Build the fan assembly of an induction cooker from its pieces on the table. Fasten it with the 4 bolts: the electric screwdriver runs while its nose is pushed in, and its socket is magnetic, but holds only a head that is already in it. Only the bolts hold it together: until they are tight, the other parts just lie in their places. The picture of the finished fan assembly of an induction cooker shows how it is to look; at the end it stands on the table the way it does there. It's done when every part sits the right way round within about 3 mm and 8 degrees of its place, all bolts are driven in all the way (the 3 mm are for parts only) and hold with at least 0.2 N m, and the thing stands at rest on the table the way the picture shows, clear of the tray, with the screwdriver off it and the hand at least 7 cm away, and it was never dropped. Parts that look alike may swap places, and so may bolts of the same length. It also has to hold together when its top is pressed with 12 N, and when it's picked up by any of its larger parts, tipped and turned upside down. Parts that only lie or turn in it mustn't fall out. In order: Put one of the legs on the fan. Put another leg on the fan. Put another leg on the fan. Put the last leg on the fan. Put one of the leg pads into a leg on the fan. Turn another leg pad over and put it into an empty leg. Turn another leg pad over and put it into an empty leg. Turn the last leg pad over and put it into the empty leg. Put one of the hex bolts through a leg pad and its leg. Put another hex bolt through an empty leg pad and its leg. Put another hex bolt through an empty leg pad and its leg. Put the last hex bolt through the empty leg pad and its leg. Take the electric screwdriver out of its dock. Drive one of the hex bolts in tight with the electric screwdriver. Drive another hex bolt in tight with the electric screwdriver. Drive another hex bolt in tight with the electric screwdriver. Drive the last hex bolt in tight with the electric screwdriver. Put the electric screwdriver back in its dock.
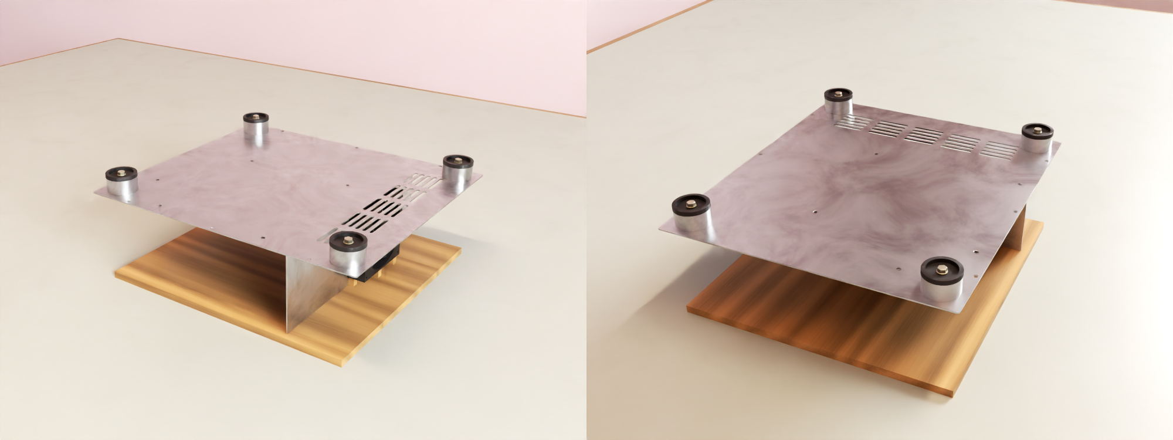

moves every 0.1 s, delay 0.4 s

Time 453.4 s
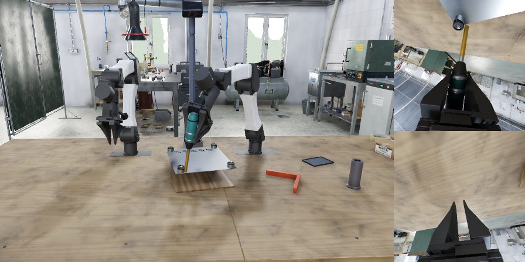C516 R419595533499595468600499492018 L494576489456561434589520459033

L494474493
hold
hold
hold
hold
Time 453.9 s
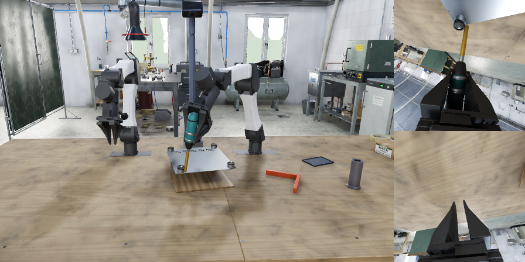C516 R419595533499595468600499492018 L494576489456561434589521460033

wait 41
L495473492
L495473493
L495476494493499506500
L496477494494499506500
L496476494
L494475494493499506500
hold
L496474493493499507500
L495474493
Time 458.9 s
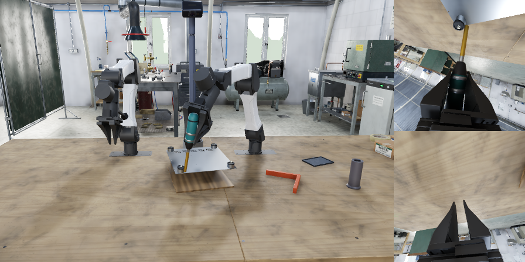C516 R419595533499595468600499492018 L494576489456562435589521460033

L494475494
L495476494493499506500
hold
L495476493
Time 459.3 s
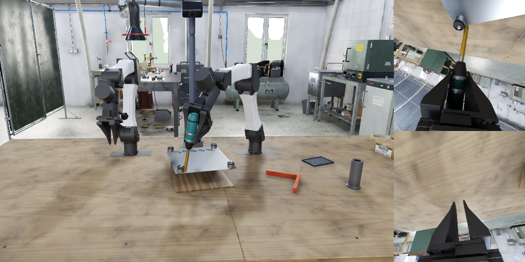C516 R419595533499595468600499492018 L494576489456562434590522461033

hold
hold
hold
hold
